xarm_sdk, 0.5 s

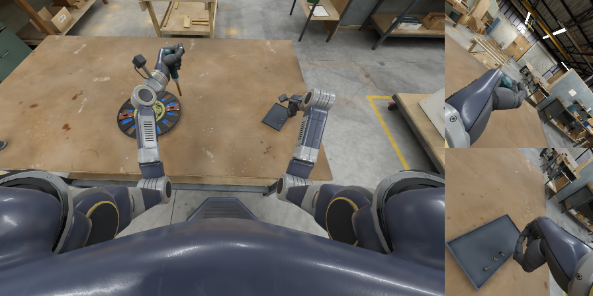R 560 -318 783, 0 0 -100, 98 -19 0, 0, tips 18 41 106, 19 53 108, 7 45 63, -10 43 56, -21 42 51. L 644 127 1020, 51 -86 -4, -85 -50 -14, 0, tips 35 -65 102, 20 -41 65, 5 -39 66, -9 -34 62, -22 -32 59. Base. Head 0 64. Camera 96 0 1350, 44 0 -90, 0 -100 0
right.set_servo_cartesian([559.8, -318.0, 782.9, 179.8, 0.2, 78.8])
right.set_gripper_position(0)
right.move_thumb(17.8, 40.6, 105.7)
right.move_index(19.0, 52.8, 107.6)
right.move_middle(6.7, 45.1, 62.7)
right.move_ring(-9.9, 42.8, 56.4)
right.move_little(-21.5, 41.5, 51.2)
left.set_servo_cartesian([644.2, 127.4, 1020.4, -104.3, -81.5, -135.3])
left.set_gripper_position(0)
left.move_thumb(34.7, -65.0, 102.4)
left.move_index(20.4, -40.9, 65.5)
left.move_middle(5.4, -39.3, 66.0)
left.move_ring(-9.4, -33.9, 61.6)
left.move_little(-22.2, -32.4, 58.8)
base.move(0.0, 0.0, 0.0)
head.move(0.0, 63.7)

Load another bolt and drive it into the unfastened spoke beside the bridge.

right.set_servo_cartesian([555.4, -304.7, 802.6, 177.7, 4.1, 81.5])
right.move_thumb(19.9, 54.2, 97.3)
right.move_index(22.0, 40.0, 99.2)
right.move_middle(6.6, 44.8, 63.2)
right.move_ring(-10.0, 42.9, 56.2)
right.move_little(-21.6, 41.5, 51.6)
left.set_servo_cartesian([633.7, 107.0, 1027.0, -107.6, -81.8, -135.4])
left.move_thumb(33.5, -67.2, 100.8)
left.move_index(20.7, -45.8, 55.7)
left.move_middle(6.4, -45.3, 55.0)
left.move_ring(-10.8, -44.8, 54.7)
left.move_little(-22.0, -40.4, 50.8)
base.move(0.0, 0.1, 0.0)
head.move(-0.1, 63.6)
